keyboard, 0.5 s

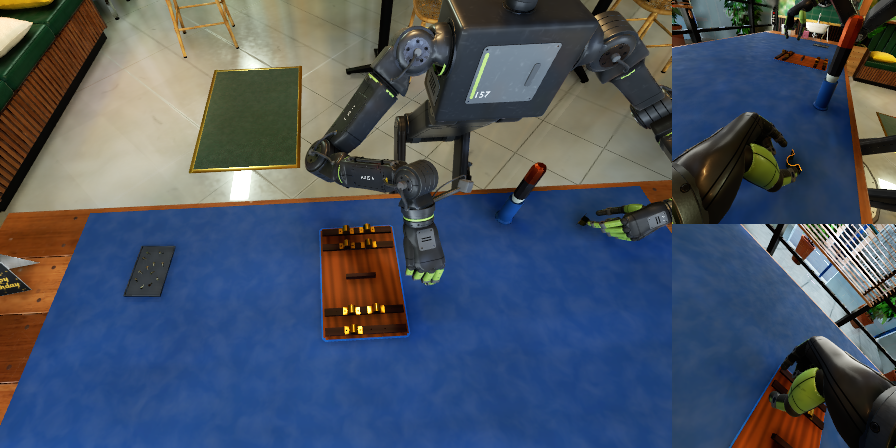R 178 691 313, 0 100 0, 22 0 -98, 23, tips 16 20 124, 15 74 126, 7 43 74, -10 40 66, -21 39 59. L 694 780 501, -43 74 51, 76 0 65, 20, tips 15 -22 124, 15 -72 126, 7 -43 75, -10 -40 66, -22 -39 59. Base. Camera 824, -2 85 53, 100 2 0

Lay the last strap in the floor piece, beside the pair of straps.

R> x1 L> a2 f11 w3 q1 x1
